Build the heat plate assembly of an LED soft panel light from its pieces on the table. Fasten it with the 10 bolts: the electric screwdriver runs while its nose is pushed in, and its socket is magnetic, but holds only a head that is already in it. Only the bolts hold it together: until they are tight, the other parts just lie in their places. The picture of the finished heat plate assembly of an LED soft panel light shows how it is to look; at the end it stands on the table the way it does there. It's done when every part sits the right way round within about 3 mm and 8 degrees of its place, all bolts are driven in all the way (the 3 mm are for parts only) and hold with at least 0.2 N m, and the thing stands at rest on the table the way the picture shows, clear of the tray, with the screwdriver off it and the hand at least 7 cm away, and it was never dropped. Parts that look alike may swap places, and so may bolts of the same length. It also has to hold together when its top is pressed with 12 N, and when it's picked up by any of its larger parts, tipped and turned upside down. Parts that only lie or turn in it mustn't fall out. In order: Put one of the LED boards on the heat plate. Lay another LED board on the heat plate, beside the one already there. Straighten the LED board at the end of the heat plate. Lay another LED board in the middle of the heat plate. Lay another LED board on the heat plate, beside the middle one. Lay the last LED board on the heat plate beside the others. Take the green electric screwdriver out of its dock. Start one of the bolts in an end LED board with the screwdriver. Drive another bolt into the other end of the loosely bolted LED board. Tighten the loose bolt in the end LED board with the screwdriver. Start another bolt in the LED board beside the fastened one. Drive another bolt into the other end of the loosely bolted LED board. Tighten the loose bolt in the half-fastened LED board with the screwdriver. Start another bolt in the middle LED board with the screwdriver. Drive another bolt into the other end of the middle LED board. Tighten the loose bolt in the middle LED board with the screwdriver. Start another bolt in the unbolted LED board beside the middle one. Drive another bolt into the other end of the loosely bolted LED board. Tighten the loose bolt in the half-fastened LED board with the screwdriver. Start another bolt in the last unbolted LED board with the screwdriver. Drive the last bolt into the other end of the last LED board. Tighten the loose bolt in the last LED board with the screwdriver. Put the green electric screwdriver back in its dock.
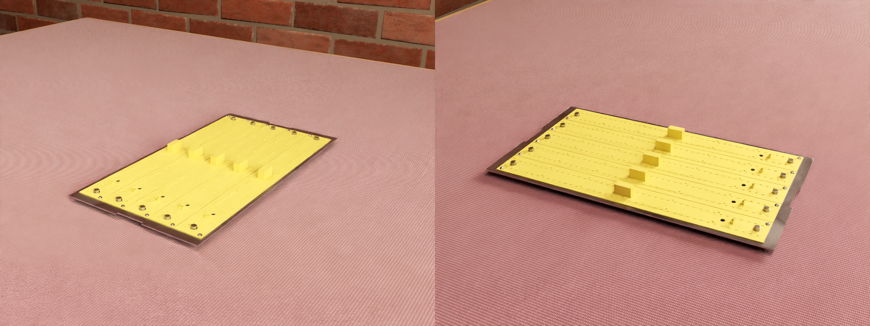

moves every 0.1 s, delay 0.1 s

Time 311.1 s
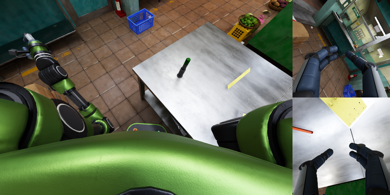C568 R712624262500600500465500594040t500471645i512528647m488528647e628608266 L358590357418517554525425562020t500519645i512482647m488482647e433651264

B512512516
B508506510
B517510519
B530519533
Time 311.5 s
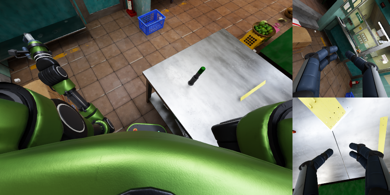C569 R716624266500600500462500593040t500471645i512528647m488528647e635609263 L359591351416517552523425562020t500519645i512482647m488482647e440652259

B540526543
B543529546
B539526541
B528518529
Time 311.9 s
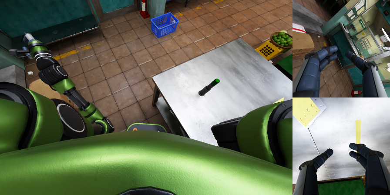C568 R708624275500600500462500592040t500471645i512528647m488528647e628609271 L351591357416518551523426563020t500519645i512482647m488482647e433651265

B513508514
hold
hold
hold
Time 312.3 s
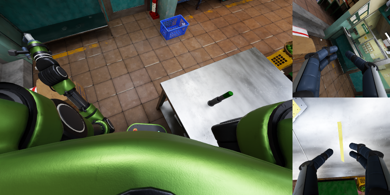C569 R716622265500600500463500593040t500471645i512528647m488528647e636607262 L360589352417517552523425562020t500519645i512482647m488482647e441649259

hold
hold
hold
hold
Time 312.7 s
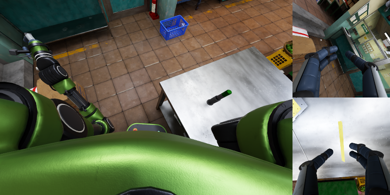C569 R712629270500600500462500593040t500471645i512528647m488528647e631613267 L356595354416517552523425562020t500519645i512482647m488482647e436656263

hold
hold
hold
hold
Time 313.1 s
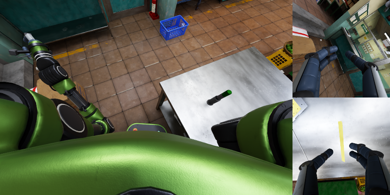C569 R712629270500600500462500593040t500471645i512528647m488528647e631613267 L356595354416517552523425562020t500519645i512482647m488482647e437656263

hold
hold
hold
R499502499 L499503499
R499507499e500508500 L499509499e500508500
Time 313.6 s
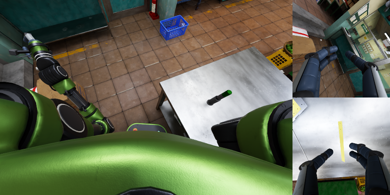C569 R712629270500600500462500593040t500471645i512528647m488528647e631613267 L356595354416517552523425562020t500519645i512482647m488482647e437656263

R499515499e500516500 L499516499e500516500
R499522499e501524500 L499523499e499525502
R499528499e501530500 L499528499e499531502
R499533499e501535500 L499535499e499536501
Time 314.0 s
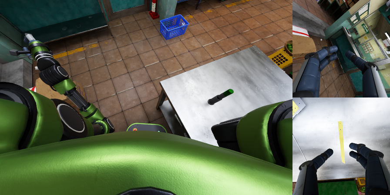C569 R714627266500600500462500593040t500471645i512528647m488528647e633611263 L357593351416517552523425562020t500519645i512482647m488482647e438654259

R499538499e501540500 L499539499e499541501
R499540499e502544501 L499542499e498546503
R499542499e503547501 L499543499e497551505
R499542499e504550501 L499544498e495555507
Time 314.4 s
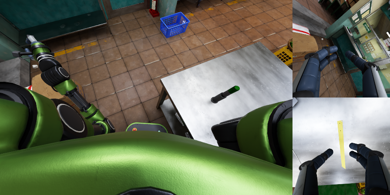C570 R709632264500600500464500593040t500471645i512528647m488528647e628614262 L354597354417518553524425562020t500519645i512482647m488482647e435655259

R499541499e506551502 L499543498e493558509
R500537500e507550502 L499540498e491560512
R500532500e509547503 L499534498e489559514
R500526500e510543503 L500528498e488556516
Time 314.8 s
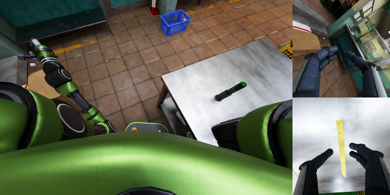C569 R710635268501600500463500593040t500471645i512528647m488528647e627615264 L354601354417518552523426563020t500519645i512482647m488482647e438654258

R500519499e510537503 L500521498e488550516
R500510499e510528502 L500513498e488542516
Re509520502 Le489532514
Le491522511
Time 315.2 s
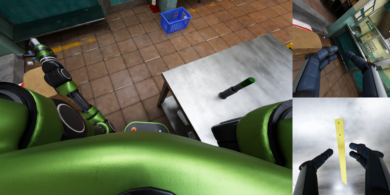C568 R713632269501600500462500593040t500471645i512528647m488528647e631613266 L357597354416518552523425563020t500519645i512482647m488482647e440653260

R499499499
hold
hold
hold
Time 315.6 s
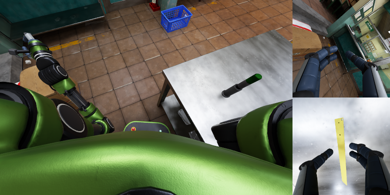C568 R713624269500600500462500593040t500471645i512528647m488528647e632608266 L356590353416517552523425562020t500519645i512482647m488482647e437651262

hold
hold
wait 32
Rt500498500i500502500m500502500
R505499502
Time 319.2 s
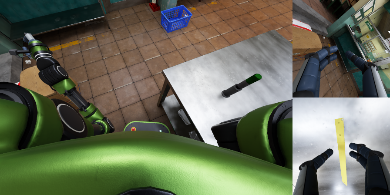C568 R713625269500600500462500593040t500471645i512528647m488528647e632609266 L356591353416517552523425562020t500519645i512482647m488482647e437651262

R513499504
R520501506
R522504506
R518511505500501500500
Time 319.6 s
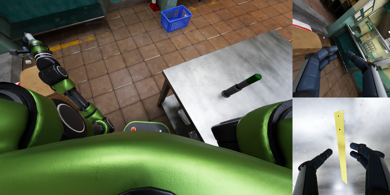C568 R718625271500600500462500593044t500469645i512530647m488530647e634605267 L356591353416517552523425562020t500519645i512482647m488482647e437651262

R511518503
R505521501
R501520500
R500514499
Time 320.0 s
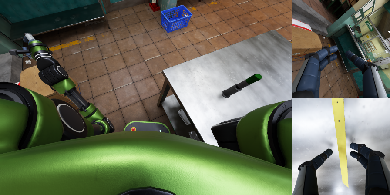C568 R721631272499600500463500593044t500469645i512530647m488530647e636601267 L356591353416517552523425562020t500519645i512482647m488482647e437651262

hold
R499502499
hold
hold
hold
